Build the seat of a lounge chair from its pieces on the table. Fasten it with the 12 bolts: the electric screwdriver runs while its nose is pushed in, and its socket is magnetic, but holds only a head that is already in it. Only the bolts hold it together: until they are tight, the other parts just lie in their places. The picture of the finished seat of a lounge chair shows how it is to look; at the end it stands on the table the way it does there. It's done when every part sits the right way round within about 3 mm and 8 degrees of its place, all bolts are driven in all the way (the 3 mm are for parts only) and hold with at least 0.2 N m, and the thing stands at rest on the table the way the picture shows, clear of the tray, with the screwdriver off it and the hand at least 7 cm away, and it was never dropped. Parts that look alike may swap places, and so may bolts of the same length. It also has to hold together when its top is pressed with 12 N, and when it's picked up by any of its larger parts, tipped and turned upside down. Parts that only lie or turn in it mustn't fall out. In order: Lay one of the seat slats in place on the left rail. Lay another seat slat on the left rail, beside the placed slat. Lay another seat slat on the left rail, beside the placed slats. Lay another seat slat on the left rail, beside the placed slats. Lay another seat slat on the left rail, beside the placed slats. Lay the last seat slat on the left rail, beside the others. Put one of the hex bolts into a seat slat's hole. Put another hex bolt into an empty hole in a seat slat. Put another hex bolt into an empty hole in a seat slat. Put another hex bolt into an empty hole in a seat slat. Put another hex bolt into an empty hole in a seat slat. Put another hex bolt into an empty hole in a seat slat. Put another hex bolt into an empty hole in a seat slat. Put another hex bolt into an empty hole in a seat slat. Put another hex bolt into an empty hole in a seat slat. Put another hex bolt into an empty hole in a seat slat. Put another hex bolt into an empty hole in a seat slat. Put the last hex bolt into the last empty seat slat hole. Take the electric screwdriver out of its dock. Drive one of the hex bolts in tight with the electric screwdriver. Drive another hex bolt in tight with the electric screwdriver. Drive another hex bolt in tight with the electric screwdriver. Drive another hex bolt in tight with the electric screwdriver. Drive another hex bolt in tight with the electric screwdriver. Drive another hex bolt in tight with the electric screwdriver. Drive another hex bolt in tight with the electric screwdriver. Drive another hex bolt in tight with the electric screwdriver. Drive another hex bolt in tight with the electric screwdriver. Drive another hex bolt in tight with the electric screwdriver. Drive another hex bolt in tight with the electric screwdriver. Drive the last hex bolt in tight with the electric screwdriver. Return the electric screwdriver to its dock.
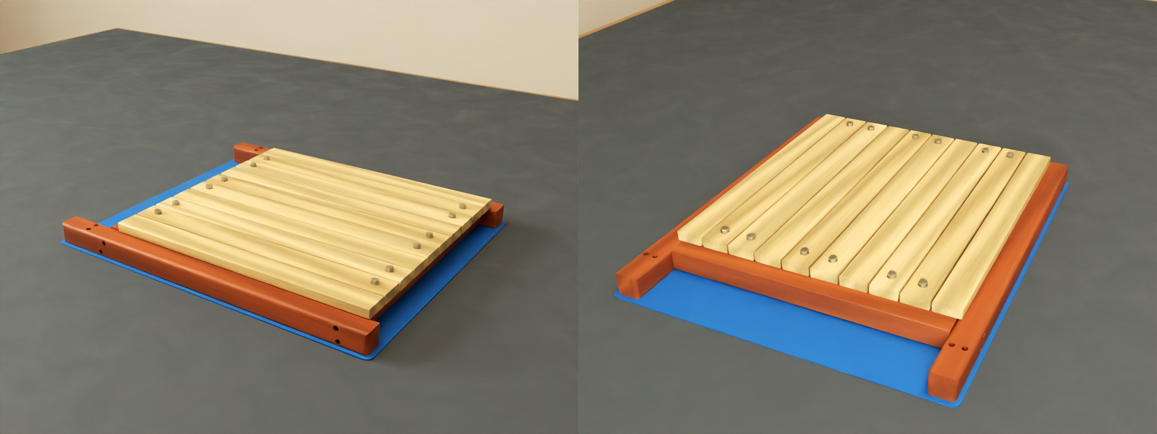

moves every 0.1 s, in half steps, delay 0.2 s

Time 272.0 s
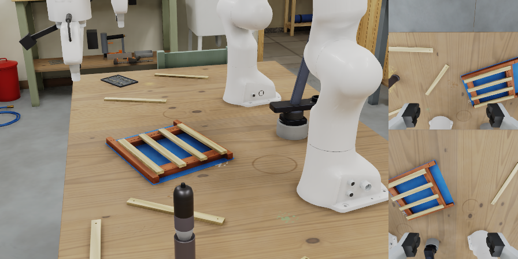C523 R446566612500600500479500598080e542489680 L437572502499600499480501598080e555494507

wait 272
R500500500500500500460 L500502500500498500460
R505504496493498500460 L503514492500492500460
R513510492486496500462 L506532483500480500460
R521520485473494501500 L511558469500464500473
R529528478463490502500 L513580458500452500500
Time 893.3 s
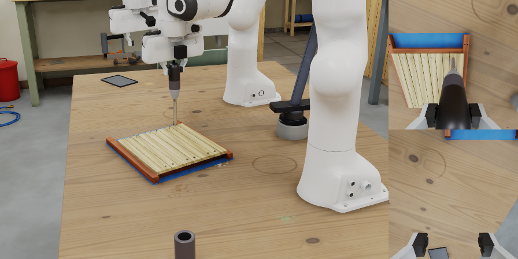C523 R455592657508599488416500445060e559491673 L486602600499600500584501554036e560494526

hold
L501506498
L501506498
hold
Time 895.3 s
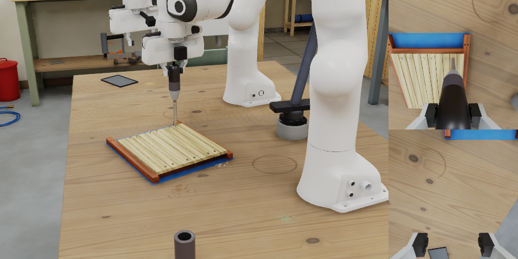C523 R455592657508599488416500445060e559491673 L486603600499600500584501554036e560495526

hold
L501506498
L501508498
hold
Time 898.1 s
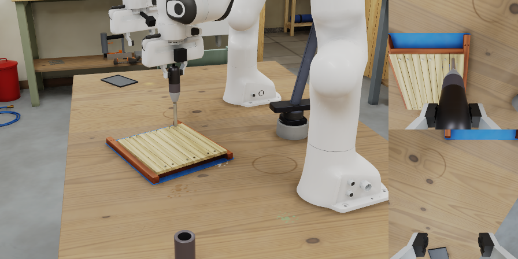C523 R455592657508599488416500445060e559491673 L486604600499600500584501554036e559495527

hold
L503510499
hold
hold
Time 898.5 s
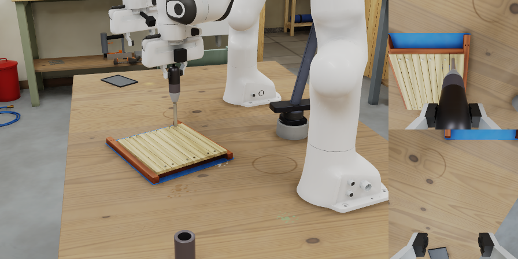C523 R455592657508599488416500445060e559491673 L486604600499600500584501554036e559495527

hold
L501510498
hold
hold
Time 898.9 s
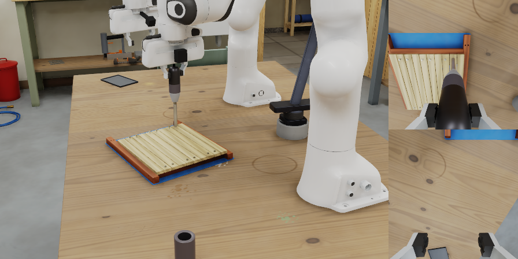C523 R455592657508599488416500445060e559491673 L486605600499600500584501555036e559495527

hold
L500510500
hold
hold
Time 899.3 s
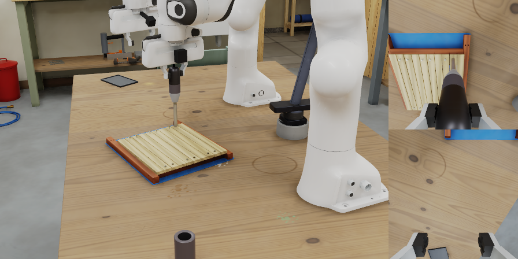C523 R455592657508599488416500445060e559491673 L486605600499600500584501554036e559495527

hold
hold
L501510498
hold
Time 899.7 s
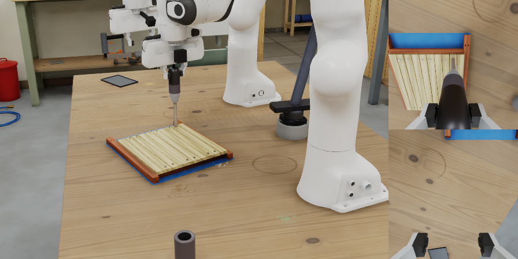C523 R455592657508599488416500445060e559491673 L486605600499600500584501555036e558495527

hold
hold
hold
L501510498
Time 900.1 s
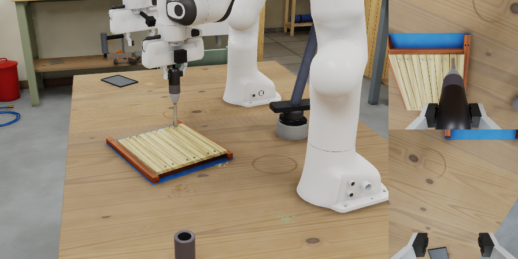C523 R455592657508599488416500445060e559491673 L486605600499600500584501554036e558495527

hold
hold
hold
hold
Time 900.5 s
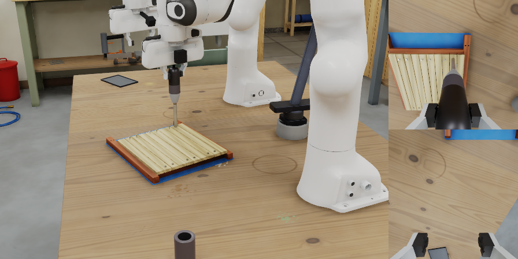C523 R455592657508599488416500445060e559491673 L486605600499600500583501555036e558495527

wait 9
L502508501
L502500501
L500488500
L496470495
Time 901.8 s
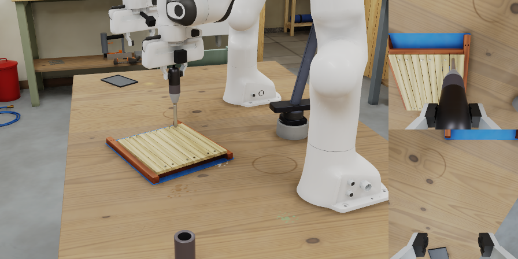C523 R455592657508599488416500445060e559491673 L486605600499600500584501555036e558495527

L489456491
L478462486
L470486483
L477502487
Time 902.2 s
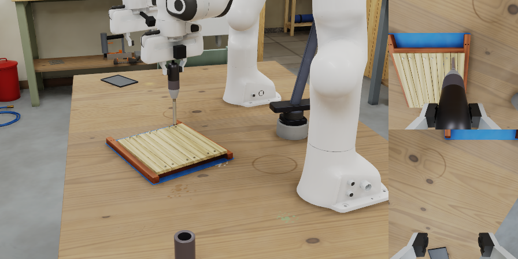C523 R455592657508599488416500445060e559491673 L485600599499600501584501554036e561494526

L489500495
hold
hold
hold
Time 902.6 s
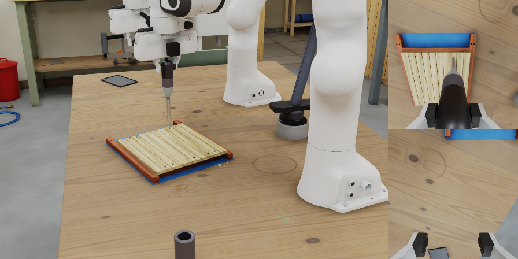C523 R455592657508599488416500445060e559491673 L481599597499600500584501554036e560494525

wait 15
L502502501
L502506501
L502508501
L500506500
L500506500
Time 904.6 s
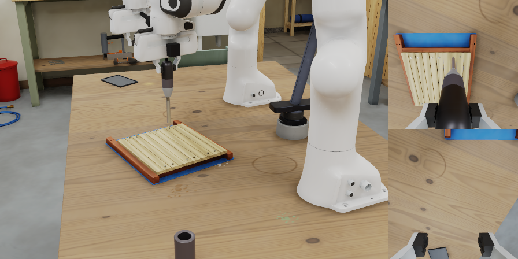C523 R455592657508599488416500445060e559491673 L481599597499600500584501554036e559494525

L500506500
hold
hold
hold
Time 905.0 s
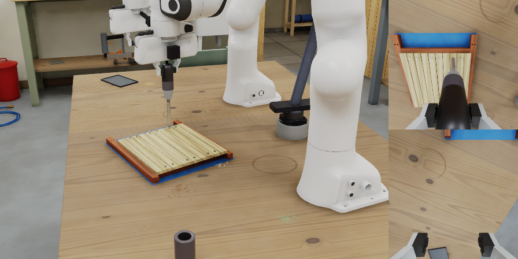C523 R455592657508599488416500445060e559491673 L481601597499600500584501554036e559495526

L500500500
hold
hold
L500500500
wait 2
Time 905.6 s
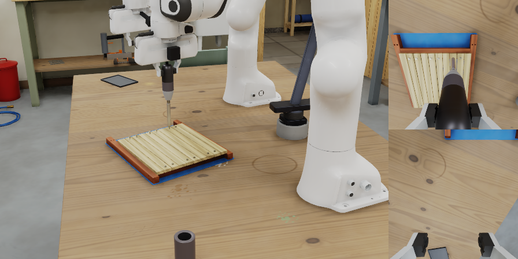C523 R455592657508599488416500445060e559491673 L481602597499600500584501554036e558495526

L500500500
hold
hold
hold
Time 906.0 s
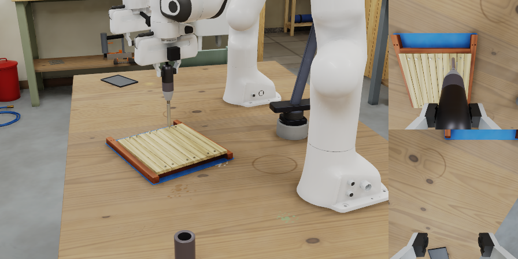C523 R455592657508599488416500445060e559491673 L481602597499600500584501554036e558495526

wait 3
L502504501
hold
hold
L501504498
hold
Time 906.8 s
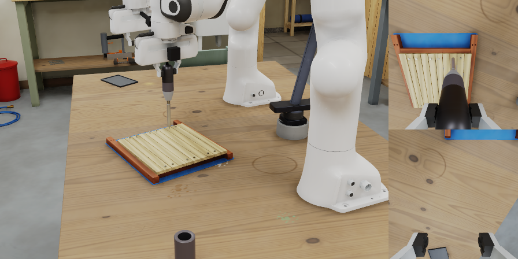C523 R455592657508599488416500445060e559491673 L481602597499600500584501554036e558495526

hold
hold
L500506500
hold
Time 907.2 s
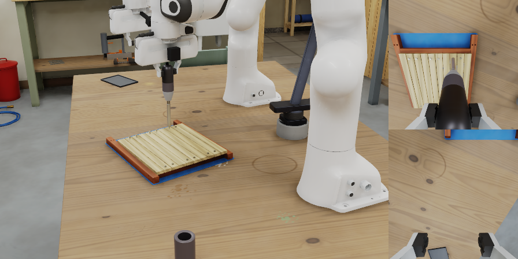C523 R455592657508599488416500445060e559491673 L481602597499600500584501554036e558495526

L500508500
hold
hold
L503506499
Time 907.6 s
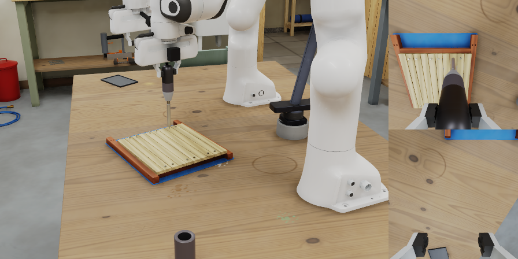C523 R455592657508599488416500445060e559491673 L481603597499600500584501554036e558495526

L503506499
L500508500
hold
hold
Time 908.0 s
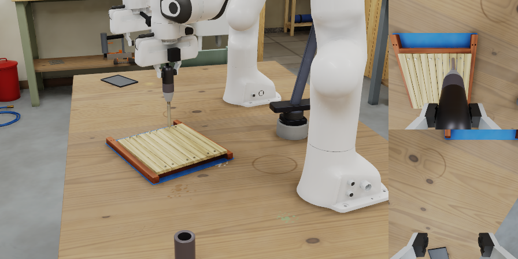C523 R455592657508599488416500445060e559491673 L481603597499600500584501554036e558495526

L501506498
L501508498
hold
hold
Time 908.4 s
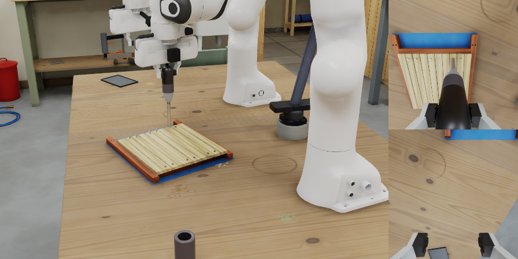C523 R455592657508599488416500445060e559491673 L481603597499600500584501554036e558495526

hold
L500508500
hold
hold
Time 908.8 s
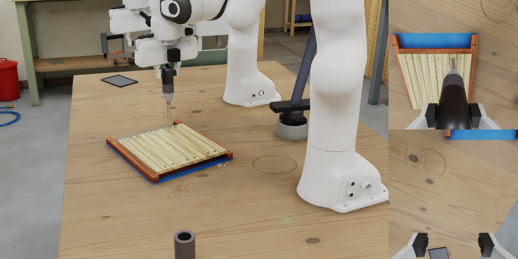C523 R455592657508599488416500445060e559491673 L481603597499600500584501554036e558495526

L503508499
hold
hold
hold
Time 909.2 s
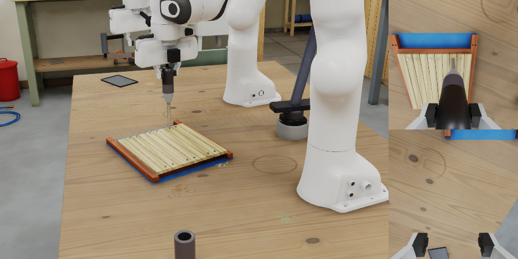C523 R455592657508599488416500445060e559491673 L481604597499600500584501554036e557495526

hold
L500508500
hold
hold
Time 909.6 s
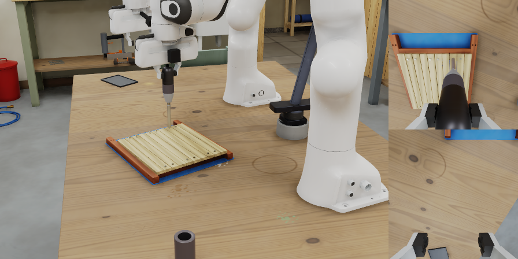C523 R455592657508599488416500445060e559491673 L481604597499600500584501554036e558495526

hold
hold
hold
hold
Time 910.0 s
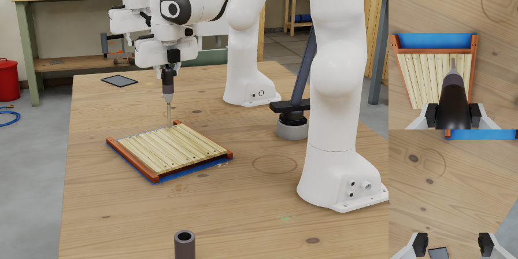C523 R455592657508599488416500445060e559491673 L481604597499600500584501554036e557495526

hold
L501508498
hold
hold
